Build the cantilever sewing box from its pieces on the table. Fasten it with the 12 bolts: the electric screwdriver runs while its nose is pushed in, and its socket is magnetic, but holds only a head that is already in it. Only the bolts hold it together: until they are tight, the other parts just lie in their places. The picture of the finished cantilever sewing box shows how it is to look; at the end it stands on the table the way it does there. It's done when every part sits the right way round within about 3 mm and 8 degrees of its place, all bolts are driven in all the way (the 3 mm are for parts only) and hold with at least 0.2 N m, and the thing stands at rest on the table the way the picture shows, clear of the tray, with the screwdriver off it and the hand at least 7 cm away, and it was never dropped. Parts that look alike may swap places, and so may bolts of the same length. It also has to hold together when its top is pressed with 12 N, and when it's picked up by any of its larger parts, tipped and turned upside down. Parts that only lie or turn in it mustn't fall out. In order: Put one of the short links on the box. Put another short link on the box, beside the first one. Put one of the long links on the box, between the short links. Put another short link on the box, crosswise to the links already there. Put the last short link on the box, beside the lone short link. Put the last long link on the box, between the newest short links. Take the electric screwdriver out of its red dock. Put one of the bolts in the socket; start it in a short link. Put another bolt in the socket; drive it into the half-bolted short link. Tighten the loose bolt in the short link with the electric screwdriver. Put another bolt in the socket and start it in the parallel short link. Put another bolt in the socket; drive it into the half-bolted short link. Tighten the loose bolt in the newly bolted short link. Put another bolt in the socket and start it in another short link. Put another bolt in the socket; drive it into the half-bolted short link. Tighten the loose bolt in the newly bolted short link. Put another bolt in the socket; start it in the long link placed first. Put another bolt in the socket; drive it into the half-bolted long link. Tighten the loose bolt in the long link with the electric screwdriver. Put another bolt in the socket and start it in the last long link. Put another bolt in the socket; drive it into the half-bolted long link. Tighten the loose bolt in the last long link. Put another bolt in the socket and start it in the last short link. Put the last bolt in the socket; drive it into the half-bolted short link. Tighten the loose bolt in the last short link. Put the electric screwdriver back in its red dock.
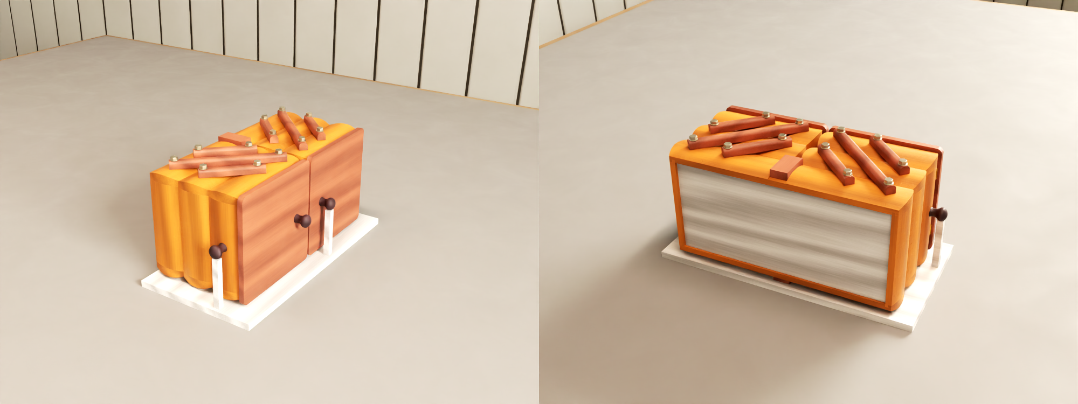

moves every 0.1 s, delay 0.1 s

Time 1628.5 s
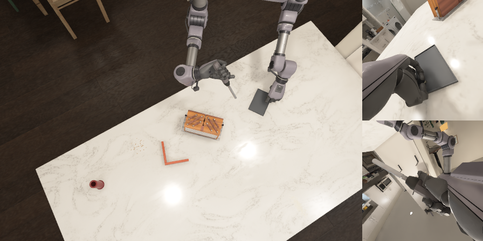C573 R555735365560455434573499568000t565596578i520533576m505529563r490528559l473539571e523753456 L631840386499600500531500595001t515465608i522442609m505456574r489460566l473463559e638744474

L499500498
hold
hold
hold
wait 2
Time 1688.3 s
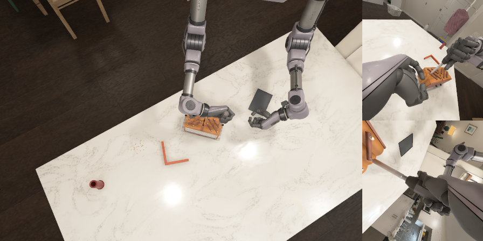C573 R560773323562527426574509566000t565596578i520533576m505529563r490528559l473539571e519745418 L587789341426547548541475588001t516465608i522442609m505456574r489460566l473462559e640751420

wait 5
R500499500
hold
hold
hold
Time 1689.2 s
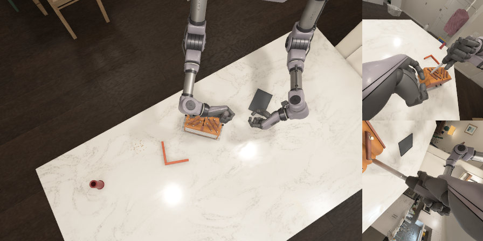C573 R560773323562527426574509566000t565596578i520533576m505529563r490528559l473539571e519745418 L587789341426547548541475588001t516465608i522442609m505456574r489460566l473462559e640751420

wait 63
R500500499
R501504499
R501507500
hold
R499502500
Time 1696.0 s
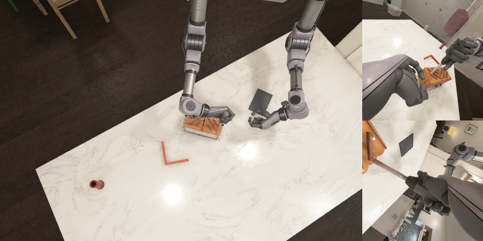C573 R561774323562527426574509566000t565596578i520533576m505529563r490528559l473539571e519745417 L587789341426547548541475588001t516465608i522442609m505456574r489460566l473462559e640751420

R499501500
R499500501
hold
hold
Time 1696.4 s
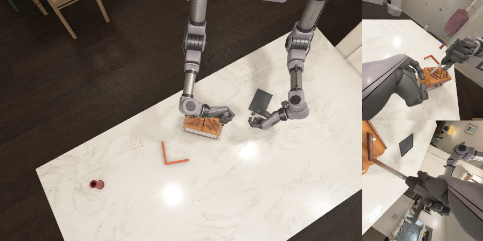C573 R560774323562527427575509566000t565596578i520533576m505529563r490528559l473539571e519745417 L587789341426547548541475588001t516465608i522442609m505456574r489460566l473462559e640751420

hold
hold
hold
hold
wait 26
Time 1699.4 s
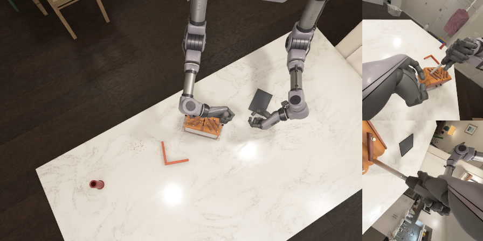C573 R560774323562527426575509566000t565596578i520533576m505529563r490528559l473539571e519745418 L587789341426547548541475588001t516465608i522442609m505456574r489460566l473462559e640751420

hold
hold
hold
hold
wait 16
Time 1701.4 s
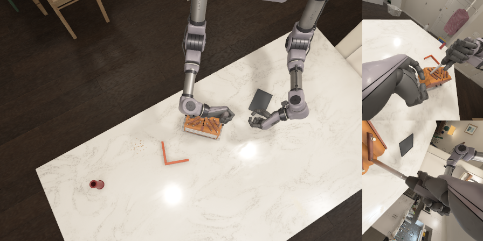C573 R560774323562527426575509566000t565596578i520533576m505529563r490528559l473539571e519745418 L587789341426547548541475588001t516465608i522442609m505456574r489460566l473462559e640751420

hold
hold
hold
hold
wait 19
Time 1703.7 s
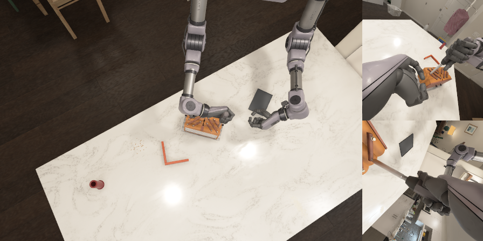C573 R560774323562527426574509566000t565596578i520533576m505529563r490528559l473539571e519745418 L587789341426547548541475588001t516465608i522442609m505456574r489460566l473462559e640751420

R500502501
R500503501
R500504501
hold
R499503500
R499504501
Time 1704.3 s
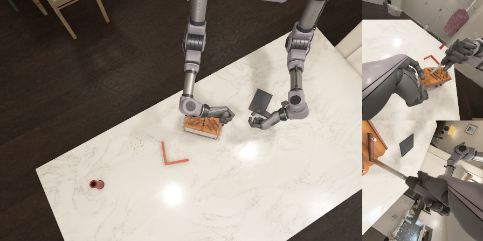C573 R560775323562527427574509566000t565596578i520533576m505529563r490528559l473539571e519745418 L587789341426547548541475588001t516465608i522442609m505456574r489460566l473462559e640751420

hold
hold
hold
R499503502
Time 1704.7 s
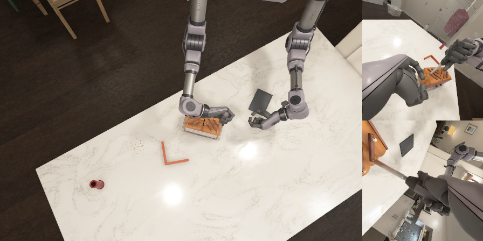C573 R560775323562528427574509566000t565596578i520533576m505529563r490528559l473539571e519745417 L587789341426547548541475588001t516465608i522442609m505456574r489460566l473462559e640751420

hold
hold
hold
R499504501
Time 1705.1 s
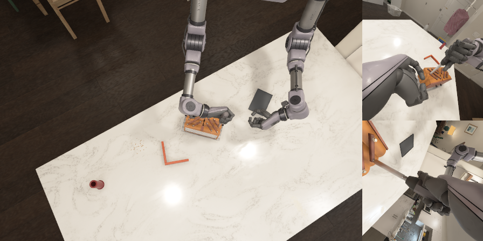C573 R560775323562527427574509566000t565596578i520533576m505529563r490528559l473539571e519745418 L587789341426547548541475588001t516465608i522442609m505456574r489460566l473462559e640751420

hold
hold
R499503501
hold
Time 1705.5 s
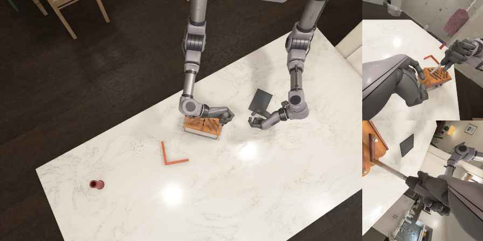C573 R560776323562528427574508566000t565596578i520533576m505529563r490528559l473539571e519745417 L587789341426547548541475588001t516465608i522442609m505456574r489460566l473462559e640751420

hold
hold
R499504501
hold
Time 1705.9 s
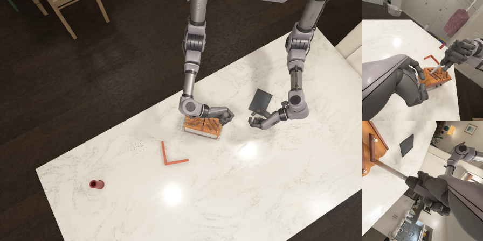C573 R560776323562528427575508566000t565596578i520533576m505529563r490528559l473539571e519745417 L587789341426547548541475588001t516465608i522442609m505456574r489460566l473462559e640751420

hold
R499503502
R500503502
R500504502
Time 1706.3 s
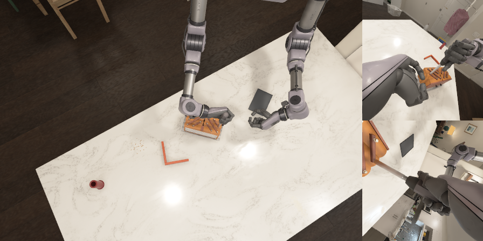C573 R560776323562528427575508566000t565596578i520533576m505529563r490528559l473539571e519745417 L587789341426547548541475588001t516465608i522442609m505456574r489460566l473462559e640751420

hold
R500504502
hold
hold
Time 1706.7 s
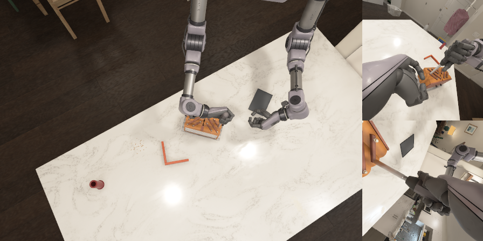C573 R560776323562528427574509566000t565596578i520533576m505529563r490528559l473539571e519745417 L587789341426547548541475588001t516465608i522442609m505456574r489460566l473462559e640751420

hold
R500504502
hold
hold
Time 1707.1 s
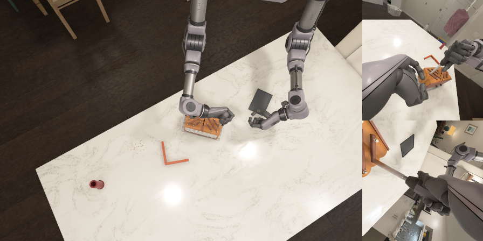C573 R560776323562528427574509566000t565596578i520533576m505529563r490528559l473539571e519745417 L587789341426547548541475588001t516465608i522442609m505456574r489460566l473462559e640751420

R500504501
hold
hold
hold
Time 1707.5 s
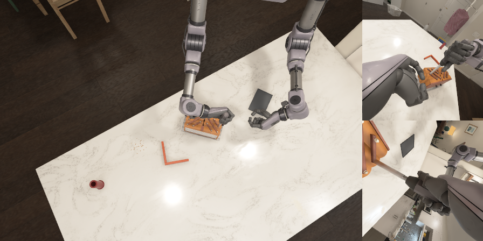C573 R560777323562528427574509566000t565596578i520533576m505529563r490528559l473539571e519745417 L587789341426547548541475588001t516465608i522442609m505456574r489460566l473462559e640751420

hold
hold
hold
hold
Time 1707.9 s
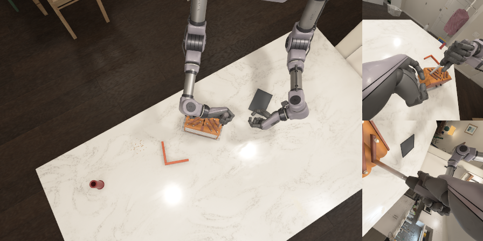C573 R560777323562528427574509566000t565596578i520533576m505529563r490528559l473539571e519745417 L587789341426547548541475588001t516465608i522442609m505456574r489460566l473462559e640751420

hold
hold
hold
hold
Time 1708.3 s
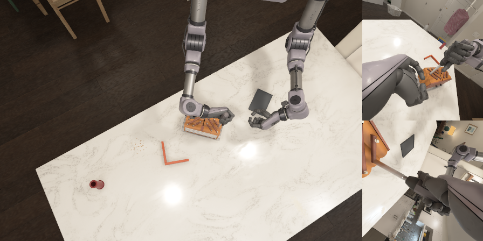C573 R560777323562528427574509566000t565596578i520533577m505529564r490528560l473540571e519745417 L587789341426547548541475588001t516465608i522442609m505456574r489460566l473462559e640751420

hold
hold
hold
hold
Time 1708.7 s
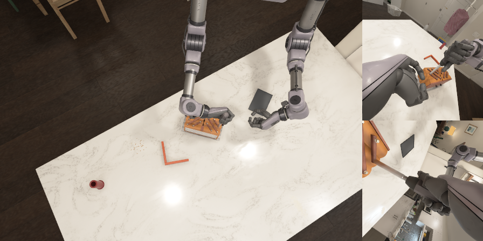C573 R560777323562528427574509566000t565596578i520533576m505529564r490528559l473539571e519745417 L587789341426547548541475588001t516465608i522442609m505456574r489460566l473462559e640751420

hold
hold
hold
hold
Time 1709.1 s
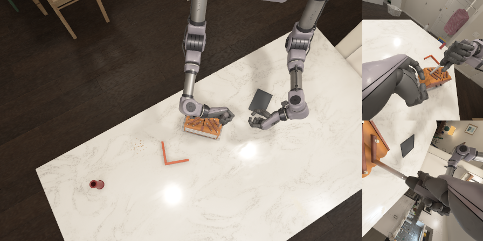C573 R560777323562528427574509566000t565596578i520533576m505529564r490528559l473539571e519745417 L587789341426547548541475588001t516465608i522442609m505456574r489460566l473462559e640751420

hold
hold
hold
hold
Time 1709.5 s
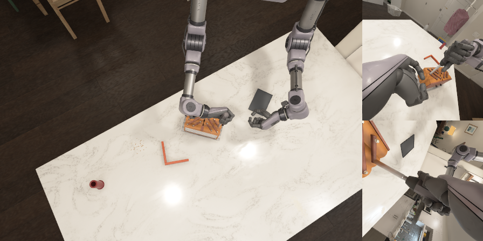C573 R560777323562528427574509566000t565596578i520533576m505529564r490528559l473539571e519745417 L587789341426547548541475588001t516465608i522442609m505456574r489460566l473462559e640751420

hold
hold
hold
hold
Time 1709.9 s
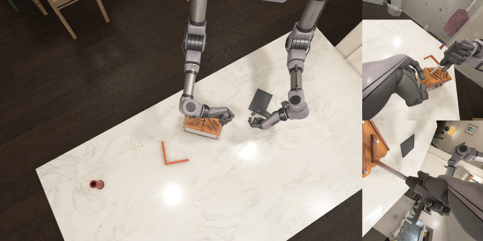C573 R560777323562528427574509566000t565596578i520533576m505529564r490528559l473539571e519745417 L587789341426547548541475588001t516465608i522442609m505456574r489460566l473462559e640751420

hold
hold
hold
hold
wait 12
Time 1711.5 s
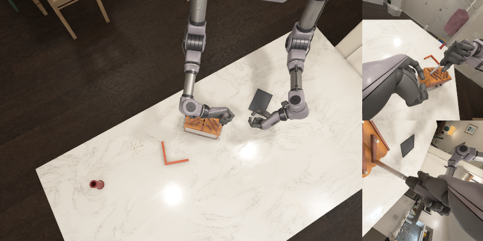C573 R560777323562528427574509566000t565596578i520533576m505529564r490528559l473539571e519745417 L587789341426547548541475588001t516465608i522442609m505456574r489460566l473462559e640751420

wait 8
R500503502499498500500
R500503503499496500500
R500495503500496500500
R499483502
R499483502
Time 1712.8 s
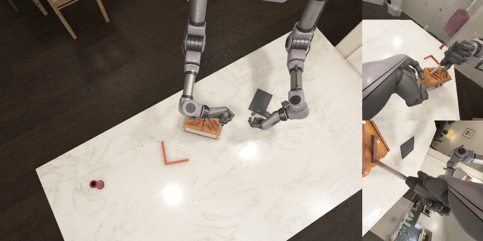C573 R561775324565528429572509569000t565596578i520533576m505529564r490528559l473539571e518745416 L587789341426547548541475588001t516465608i522442609m505456574r489460566l473462559e640751420

R500488499
hold
L500500500
hold
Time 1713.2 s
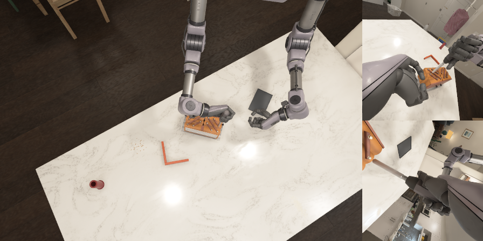C573 R561771324565528429571509569000t565596578i520533576m505529564r490528559l473539571e518745417 L587789341426547548541475588001t516465608i522442609m505456574r489460566l473462559e640751420

R499499500500500500500
hold
R500500500
hold
R499500502
R497500506
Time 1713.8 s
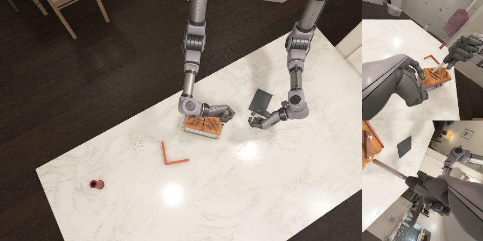C573 R561771324565527429571509569000t565596578i520533576m505529564r490528559l473539571e518745417 L587789341426547548541475588001t516465608i522442609m505456574r489460566l473462559e640751420

R493501512
R490501516
R489502517
R491504516
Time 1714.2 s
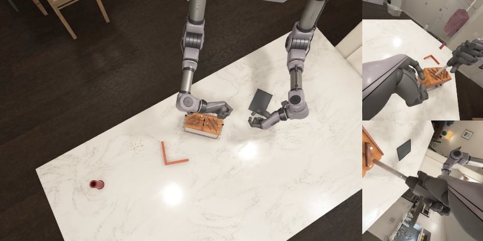C573 R558772329565527429572509569000t565596578i520533576m505529564r490528559l473539571e517746421 L587789341426547548541475588001t516465608i522442609m505456574r489460566l473462559e640751420

R494504511
R497503505
R498502501
hold
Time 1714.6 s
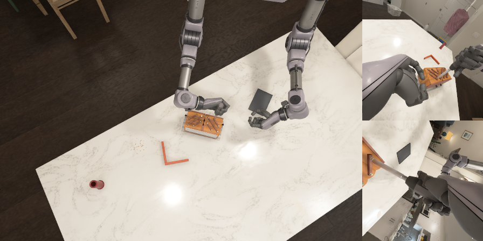C573 R555773333565527429572509569000t565596578i520533576m505529564r490528559l473539571e515748426 L587789341426547548541475588001t516465608i522442609m505456574r489460566l473462559e640751420

hold
hold
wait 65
R500502501
R500506503
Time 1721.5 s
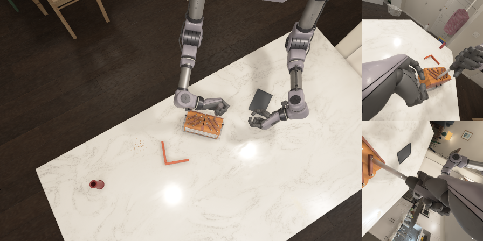C573 R555774333565527429571509569000t565596578i520533576m505529564r490528559l473539571e515748426 L587789341426547548541475588001t516465608i522442609m505456574r489460566l473462559e640751420

R500507503
R499505501
R499505500
R500505500
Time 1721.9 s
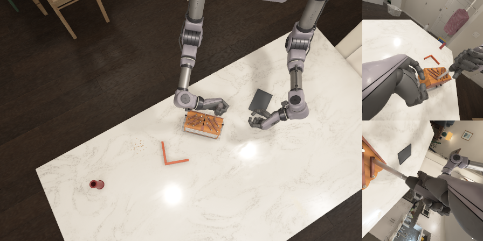C573 R555775333565527429571509569000t565596578i520533576m505529564r490528559l473539571e515748426 L587789341426547548541475588001t516465608i522442609m505456574r489460566l473462559e640751420

hold
R500504501
hold
hold
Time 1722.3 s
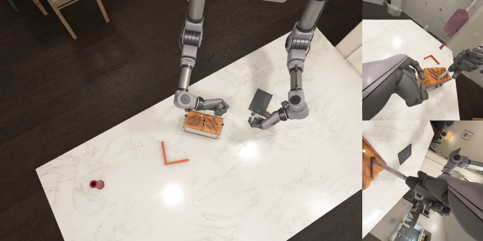C573 R555776333565528429572509569000t565596578i520533576m505529564r490528559l473539571e515748426 L587789341426547548541475588001t516465608i522442609m505456574r489460566l473462559e640751420

hold
hold
hold
R499504502
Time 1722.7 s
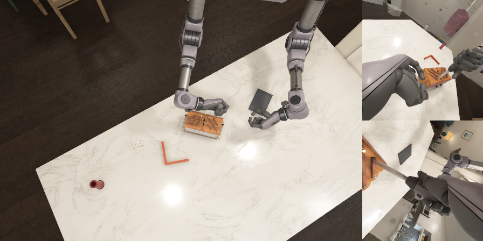C573 R555776333565528429572509569000t565596578i520533576m505529564r490528559l473539571e515748426 L587789341426547548541475588001t516465608i522442609m505456574r489460566l473462559e640751420

hold
hold
hold
hold
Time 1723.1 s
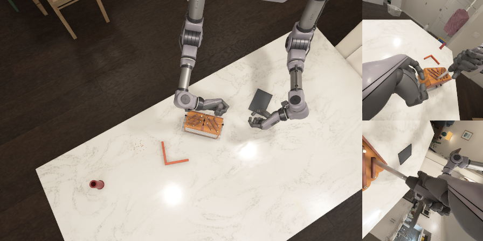C573 R555776333565528429572509569000t565596578i520533576m505529564r490528559l473539571e515748426 L587789341426547548541475588001t516465608i522442609m505456574r489460566l473462559e640751420

R500504501
hold
hold
hold
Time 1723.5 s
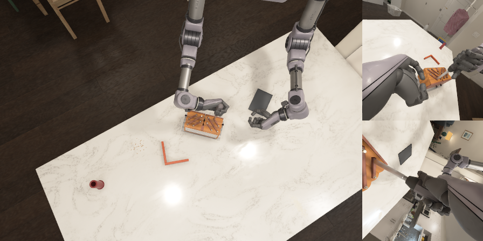C573 R555776333565528429572509569000t565596578i520533576m505529564r490528559l473539571e515748426 L587789341426547548541475588001t516465608i522442609m505456574r489460566l473462559e640751420

hold
R499504502
hold
R499504501
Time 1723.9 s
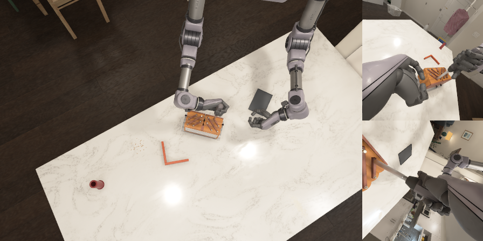C573 R555777333565528429572509569000t565596578i520533576m505529564r490528559l473539571e515748426 L587789341426547548541475588001t516465608i522442609m505456574r489460566l473462559e640751420

hold
hold
hold
hold
